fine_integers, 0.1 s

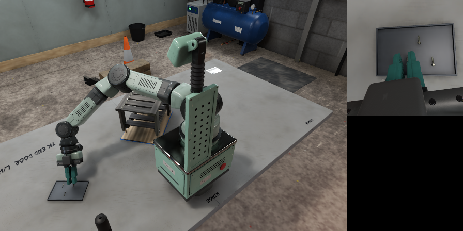R 293 432 796, -52 32 -79, 52 85 0, 11. Camera -491 473 1644, 63 -48 -61, -62 -79 -2
29297,43224,79579,-6826,-24014,-2282,1102

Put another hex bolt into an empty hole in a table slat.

29585,43208,78863,-6696,-22471,-2854,1102
